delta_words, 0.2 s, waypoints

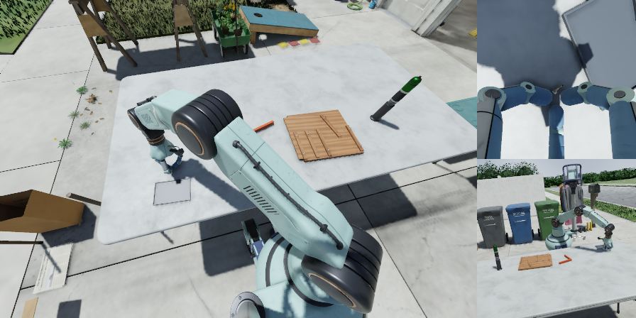R -292 635 291, 7 95 -32, -75 -16 -64, 13, tips 0 -15 132, 13 7 132, -13 7 132. Base. Head -14 62. Camera 650, 0 88 47, 100 0 0

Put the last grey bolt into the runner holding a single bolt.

R right 4 down 11 near 5 ccw 2 open 1t500500500i500500500m500500500 E499499
